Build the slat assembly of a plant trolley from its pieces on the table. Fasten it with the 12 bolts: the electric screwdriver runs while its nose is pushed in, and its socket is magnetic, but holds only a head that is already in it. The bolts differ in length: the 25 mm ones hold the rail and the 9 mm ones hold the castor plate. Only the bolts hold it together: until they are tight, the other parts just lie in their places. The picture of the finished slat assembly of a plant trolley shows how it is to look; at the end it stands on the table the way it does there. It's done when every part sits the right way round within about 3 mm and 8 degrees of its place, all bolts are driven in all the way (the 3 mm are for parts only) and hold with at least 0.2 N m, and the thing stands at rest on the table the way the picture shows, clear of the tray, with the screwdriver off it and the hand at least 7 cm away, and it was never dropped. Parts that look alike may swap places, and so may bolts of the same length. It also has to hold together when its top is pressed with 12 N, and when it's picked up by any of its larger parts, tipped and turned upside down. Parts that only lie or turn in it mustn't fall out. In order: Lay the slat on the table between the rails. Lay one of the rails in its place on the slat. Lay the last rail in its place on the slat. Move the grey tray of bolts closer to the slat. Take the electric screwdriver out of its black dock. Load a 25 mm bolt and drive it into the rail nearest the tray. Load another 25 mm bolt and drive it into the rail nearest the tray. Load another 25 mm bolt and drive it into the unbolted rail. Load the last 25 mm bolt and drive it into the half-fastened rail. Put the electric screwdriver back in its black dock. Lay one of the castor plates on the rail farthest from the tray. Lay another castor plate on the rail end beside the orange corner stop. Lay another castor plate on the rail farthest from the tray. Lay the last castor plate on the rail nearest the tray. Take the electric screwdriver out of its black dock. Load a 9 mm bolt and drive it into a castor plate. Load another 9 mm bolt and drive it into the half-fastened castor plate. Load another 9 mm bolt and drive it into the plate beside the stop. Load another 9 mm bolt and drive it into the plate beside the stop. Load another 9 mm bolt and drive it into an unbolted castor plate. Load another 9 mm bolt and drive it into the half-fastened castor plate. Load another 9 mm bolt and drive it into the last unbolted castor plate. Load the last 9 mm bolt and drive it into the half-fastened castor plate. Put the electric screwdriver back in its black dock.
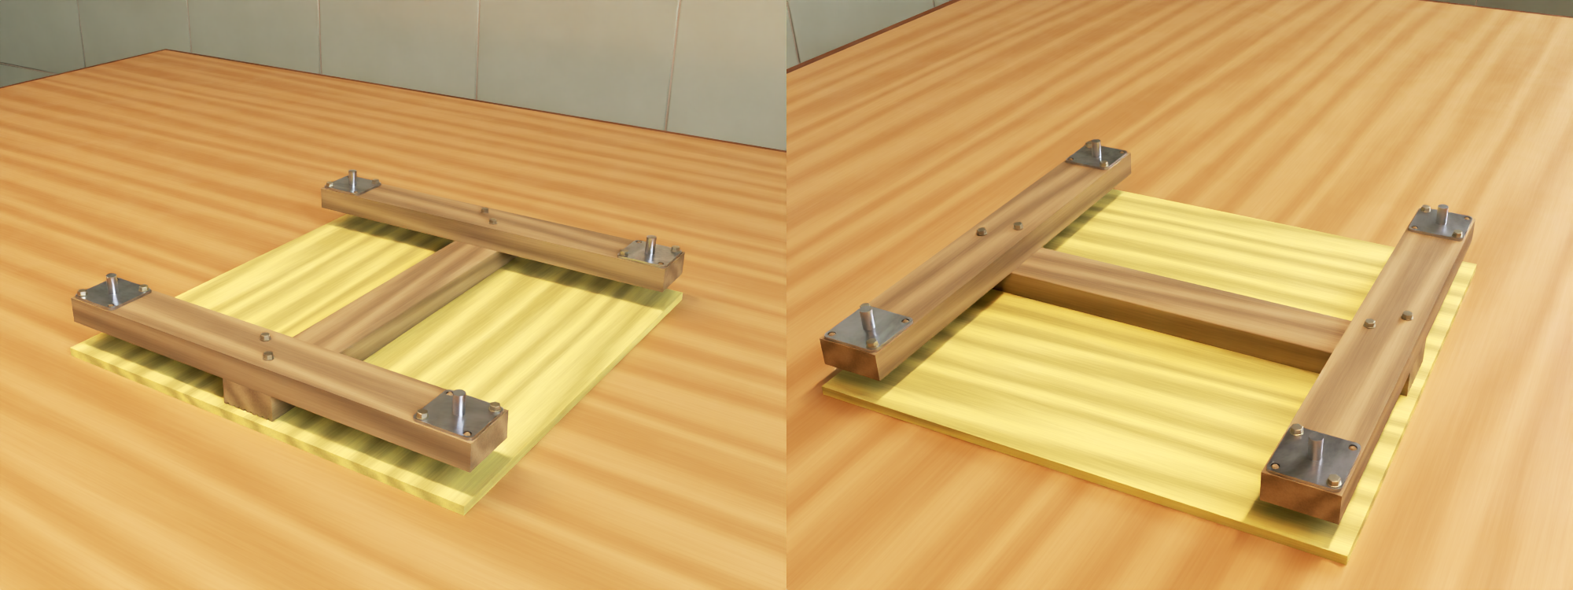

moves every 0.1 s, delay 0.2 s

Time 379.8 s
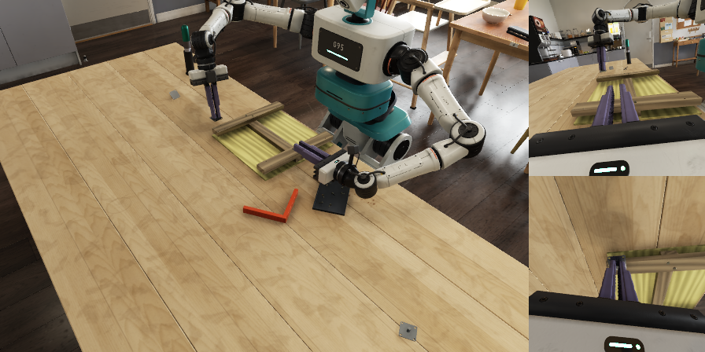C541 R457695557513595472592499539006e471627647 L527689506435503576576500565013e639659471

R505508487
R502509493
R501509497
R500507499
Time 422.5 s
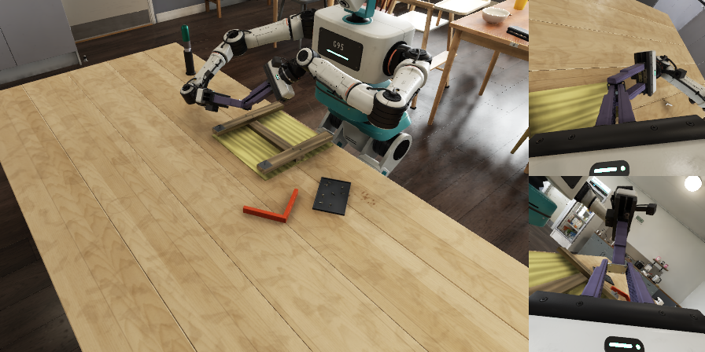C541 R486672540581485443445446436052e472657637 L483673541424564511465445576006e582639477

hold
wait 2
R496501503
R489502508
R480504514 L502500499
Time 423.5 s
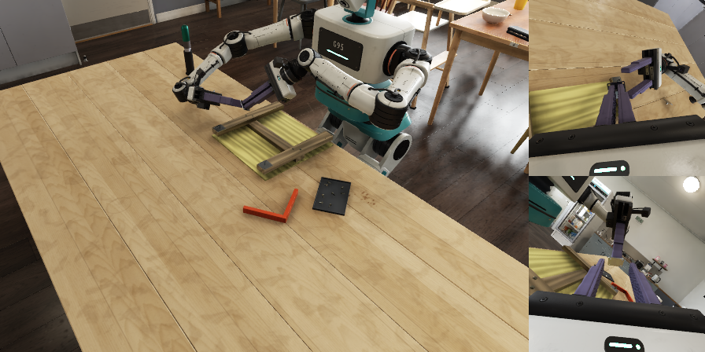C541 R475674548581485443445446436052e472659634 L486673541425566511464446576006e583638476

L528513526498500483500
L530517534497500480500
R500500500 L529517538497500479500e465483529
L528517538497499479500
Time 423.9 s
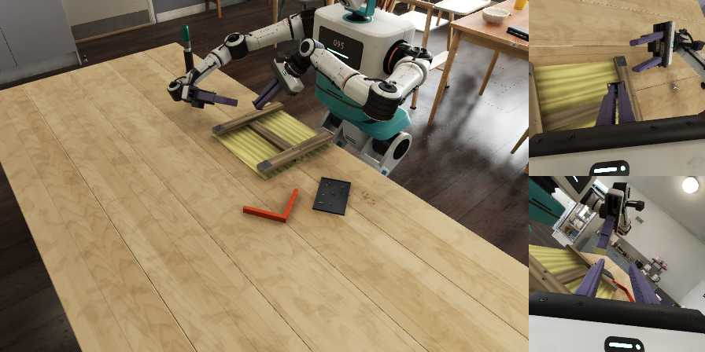C541 R472675550581485443445446436052e473659632 L496678549439579509455456578006e578634479

L527516537497499479500
L526516538498500479500
L525519539498500479500
L522520535498500481500
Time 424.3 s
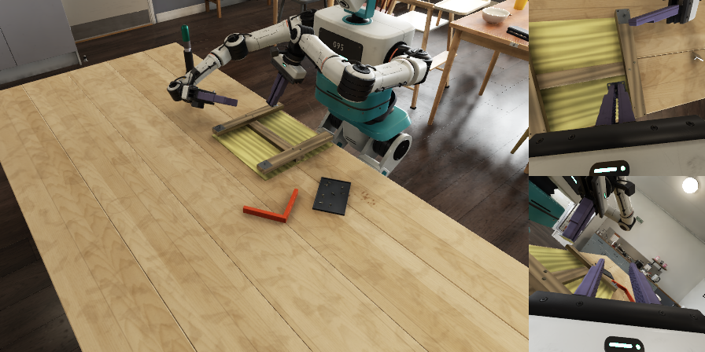C541 R472674550581485443445446436052e473660633 L508685566468594504443477579006e563628493

L519518529498500484500
L514514520499500488500
L508510511500500493500
L504506504500500497500
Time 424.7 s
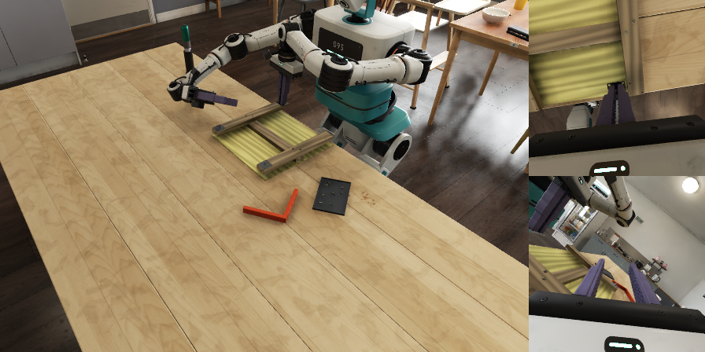C541 R472675550581485443445446436052e473660633 L518693580495600501439496579006e551630510

hold
hold
L500500500
hold
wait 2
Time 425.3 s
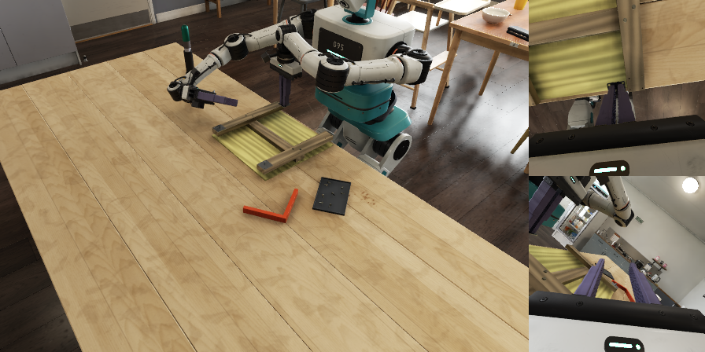C541 R472675550581485443445446436052e473660633 L520696582499600500439499579006e549632513

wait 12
L499500501
L496500504
L493501507
L490502512500499500500
L487504516
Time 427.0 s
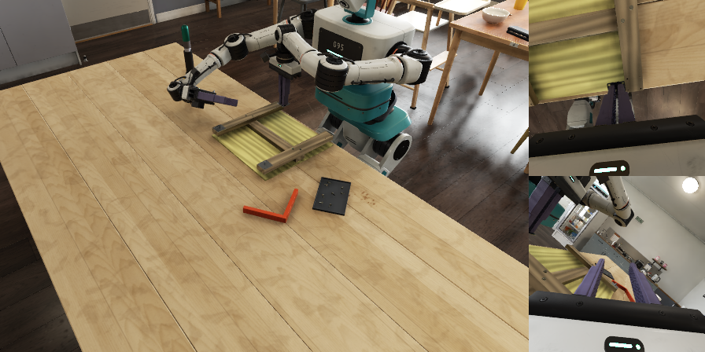C541 R472675550581485443445446436052e473660633 L518696584499600500439499579006e548632515

L489507515
L492508510500500500500
L495508506
L497508503
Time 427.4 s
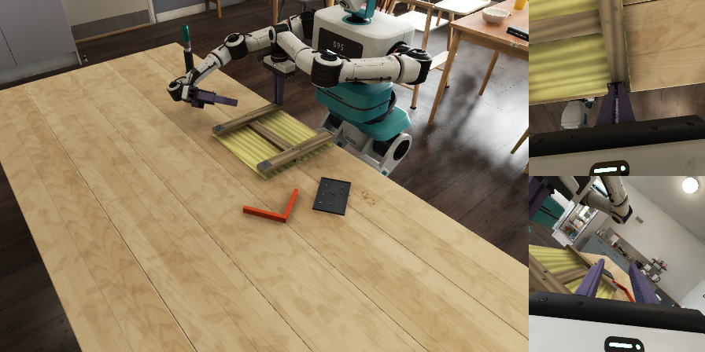C541 R472675550581485443445446436052e473660633 L513698590500600500438500579006e546633522

L499506501
L500503500
hold
L500501499
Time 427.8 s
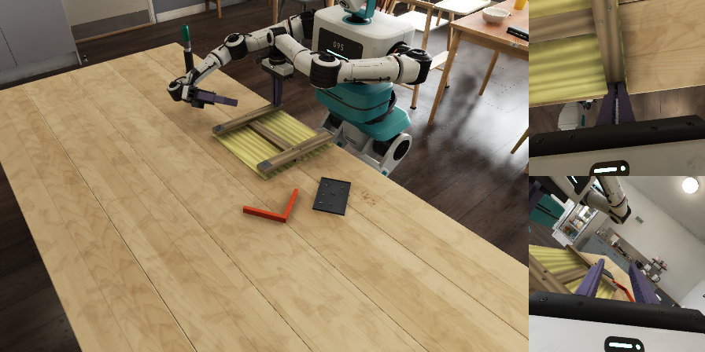C541 R472675550581485443445446436052e473660633 L512701591500600500438499579006e546634523

hold
L501500499
L502501499
L502501500
hold
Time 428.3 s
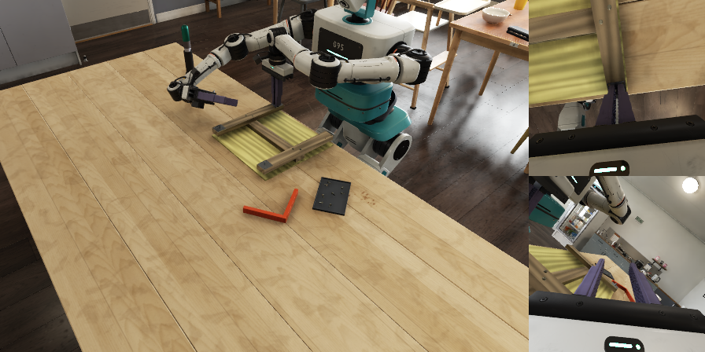C541 R472675550581485443445446436052e473660633 L512701590500600501438499579006e546634523

L502501501
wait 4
L501501500
L500501499
hold
L501501500
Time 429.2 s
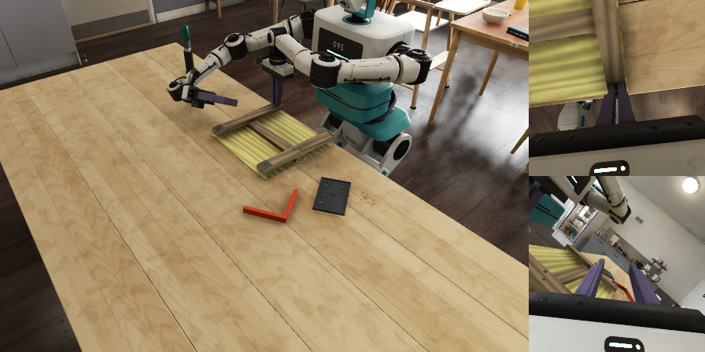C541 R472675550581485443445446436052e473660633 L512701591499600500438499578006e546634523

hold
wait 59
R500500501500500501506 L500501500500500500516
R499502505501500503500
R497504512503500506500
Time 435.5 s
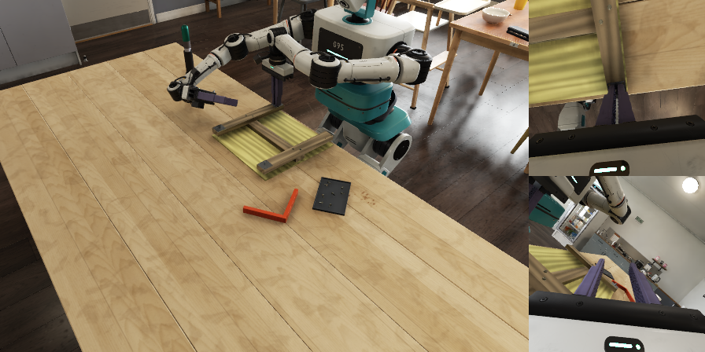C541 R472675550581485443445446436052e473660633 L512701591500600500438499578006e546634523

R495508522507500512500e494478524
R492512531511500519500
R489514540514500524500 L501501500
R487516547515499528500 L501500500
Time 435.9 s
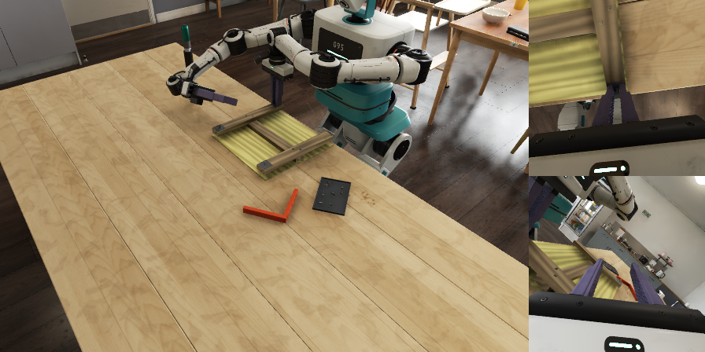C541 R470677557582501442453444432058e470651643 L512701591500600500438499579022e546634523

R486515552516498530500 L500496499
R485514554517498530500 L501491497
R483514554518498529500 L504485491
R481515554518498529500 L509482484
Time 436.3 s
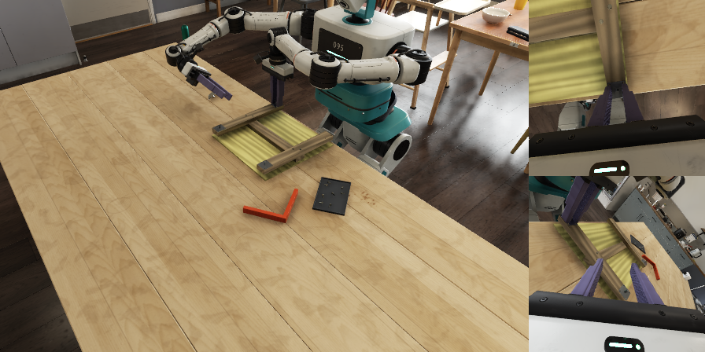C541 R466683576574542447474446420058e472640658 L513700590500600500438500579022e546634523

R481517553518497530500 L516483473
R481518554519496529500e517491532 L521486464
R482518553519497528500 L522491459
R484518550518497527500 L523496456
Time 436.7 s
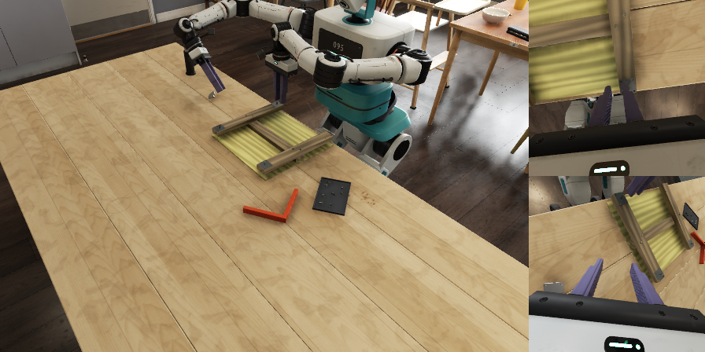C541 R457691603542585470500466406058e481631679 L518693581499600500438499579022e551629510

R485519542515497522500 L525498454
R486516531512498517500 L527499454e532506460
R491512519508499511500 L528501453
R496508509504499505500 L528502453
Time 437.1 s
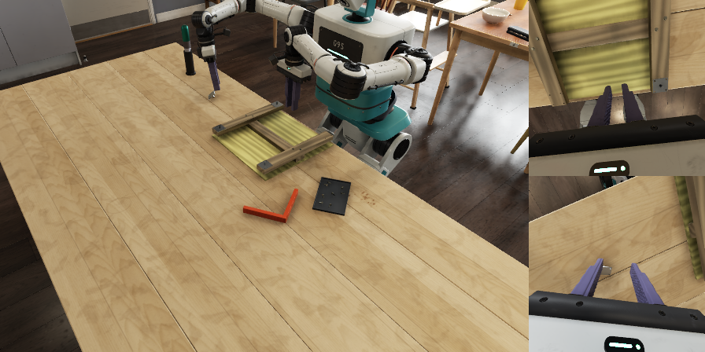C541 R451698621511599491511490401058e487633688 L527690564499600501438499578022e560629496

R498504504502499502500 L529501454
R499501501 L529501455
L527500455
L526500456
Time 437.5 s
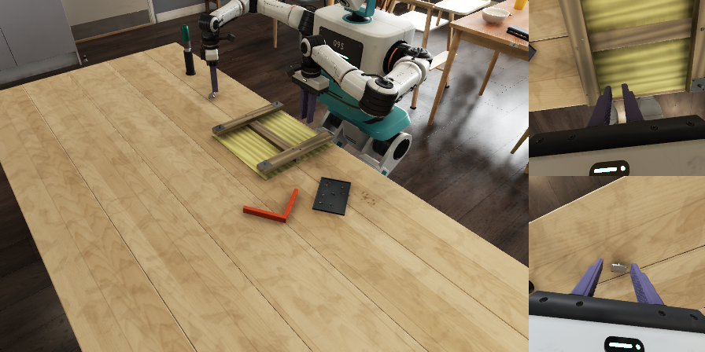C541 R448702627500600499513499401058e488634690 L539691543499600501438499578022e578632479

L526500457
L524500459
L519500465
L514500473
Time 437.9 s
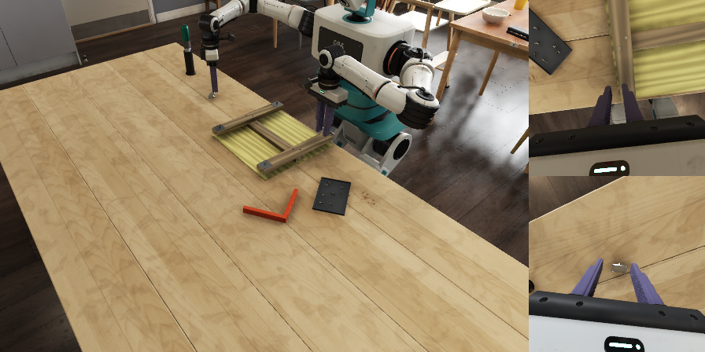C541 R448702627500600499514499401058e488634690 L552691521499600501438499578022e608636467

L509499482
L505499491
L502499497
L501500499
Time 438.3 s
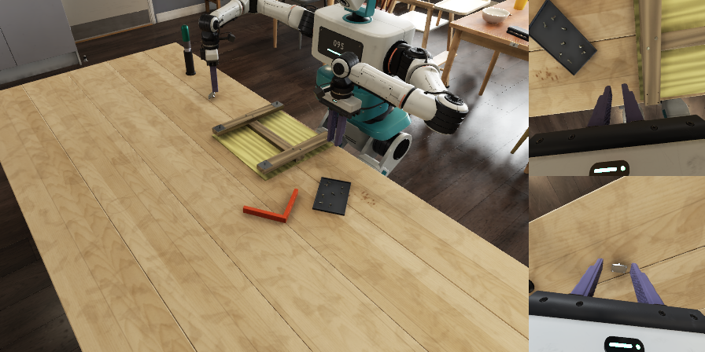C541 R448702627500600499514499401058e488634690 L558690510499600500438499579022e618636466

hold
L500500500
hold
hold
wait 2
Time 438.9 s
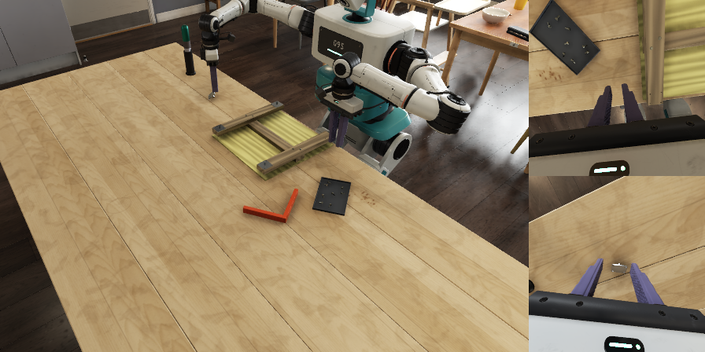C541 R448702627500600499514499401058e488634690 L558690510499600500438500578022e618636466

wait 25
R498501499
R494504496
R490508494500501500500
R491513495
R494516497
R496515498
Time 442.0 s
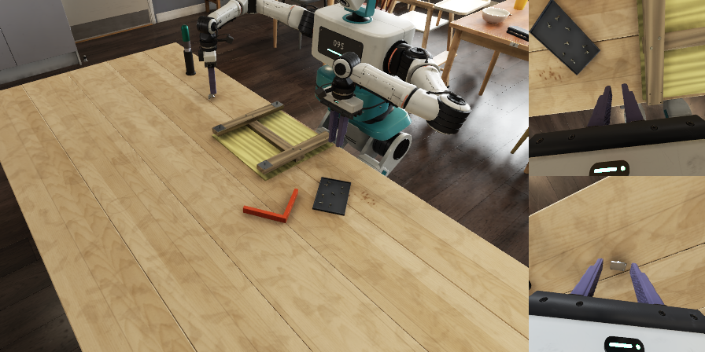C541 R446704625500600499513499401058e487633688 L558690510499600500438500578022e618636466

R499512499500500500500
R500508500
R500505500
hold
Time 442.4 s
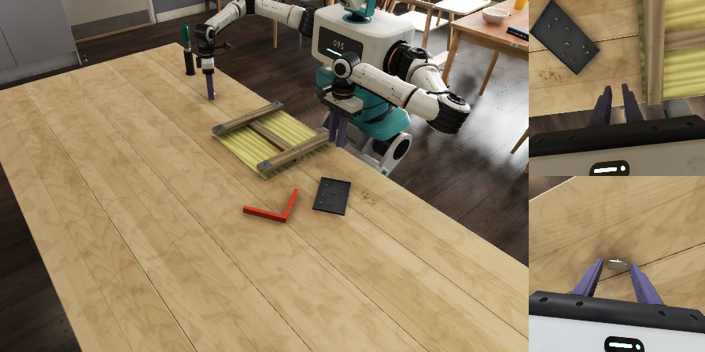C541 R444710624501600500513500401058e485634686 L558690510499600500438500578022e618636466

hold
R500500500500500500460
R500500500500500500460
R500500500500500500460
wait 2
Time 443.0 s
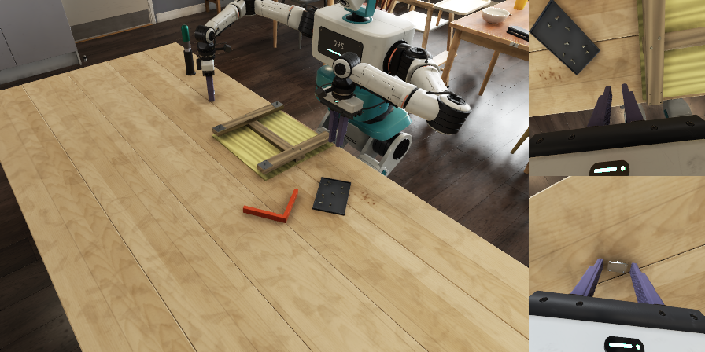C541 R444711624500600500513500401058e485634686 L558690510499600500438500578022e618636466

R500500500500500500463
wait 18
R500499500
R501497500
R502493498499500499500
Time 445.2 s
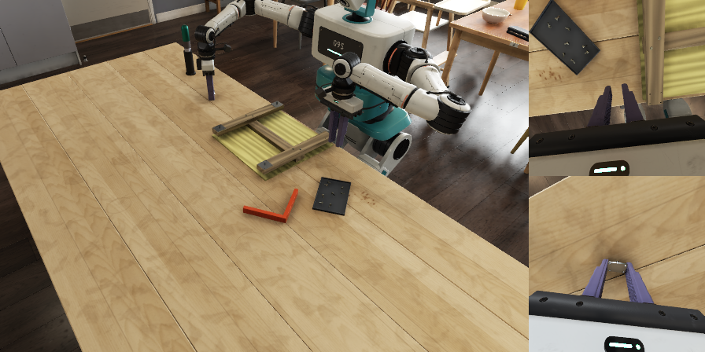C541 R444711624500600500513500401037e485634686 L558690510499600500438500578022e618636466

R505486493497500496500
R508481486495501492500 L499500500500500500528
R514478475492502486500e493491488 L496498501500500501500
R519477464488502482500 L492496503500500503500
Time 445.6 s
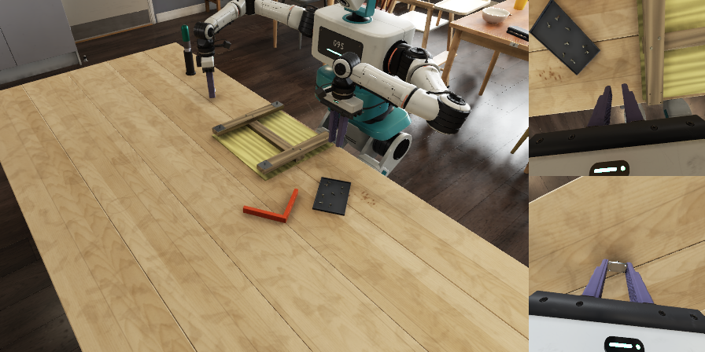C541 R446706621506600495512494401037e485633685 L558690510499600500438500578022e618636466

R521477457486502479500 L484492507501500506500
R523480454485502477500 L475488512501500509500
R524482453485502476500 L465484515501500513500
R525482452485503476500e488503476 L458481518502501516500e485493502
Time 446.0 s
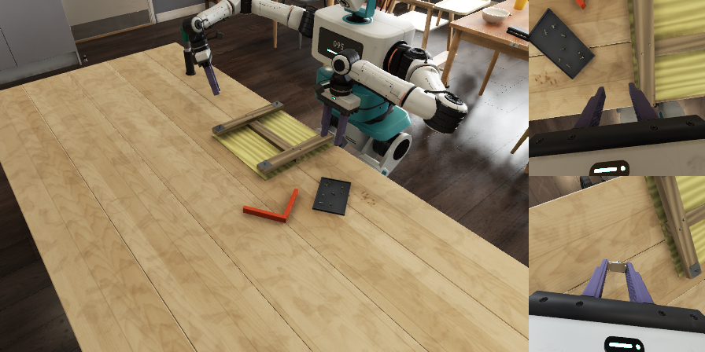C541 R455696603536590475503472404037e479631676 L551687513491600501438494578050e614636467

R526483452485503476500 L455479520503501518500
R526483452485502476500 L454477520503500518500
R526483452485502476500 L453476519502500518500
R525482453486502476500 L452476518502501519500
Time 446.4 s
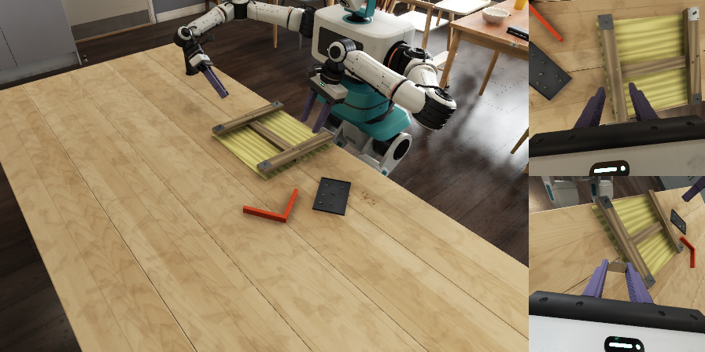C541 R466688581564563456486453413037e474634665 L532677522466594504443476578050e606633468

R524483454486502476500 L452476518503501519500
R523484453486501476500 L452478518503500519500
R522484454486501476500e497526467 L453481518502500519500e481502506
R521483456487501477500 L456485517502501517500
